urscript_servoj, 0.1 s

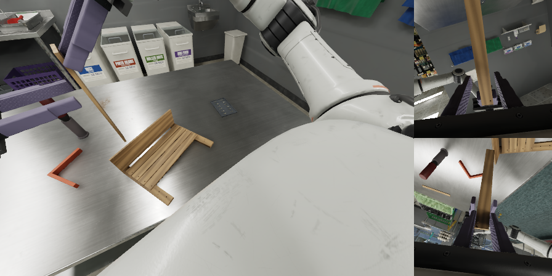R joints 101 36 -65 87 117 -79 144, 499 -29 403, 12 71 -69, -98 0 -17, 30. L joints 57 39 -46 89 140 -57 104, 510 19 338, 0 -100 0, 99 0 17, 50. Torso joints 303. Base. Head -39 51. Camera 129 -48 506, 49 -40 -78, -63 -77 0
servoj([1.7619, 0.6290, -1.1399, 1.5101, 2.0375, -1.3765, 2.5106]) # right
rq_move(195) # right
servoj([1.0021, 0.6872, -0.7984, 1.5548, 2.4473, -0.9966, 1.8110]) # left
rq_move(155) # left
set_torso([0.303])
set_base([0.000, 0.000, 0.0000])
set_head([-0.6844, 0.8874])

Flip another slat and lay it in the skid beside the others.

servoj([1.7620, 0.6286, -1.1401, 1.5093, 2.0375, -1.3772, 2.5095]) # right
rq_move(215) # right
servoj([1.0036, 0.6822, -0.8018, 1.5570, 2.4424, -0.9896, 1.8132]) # left
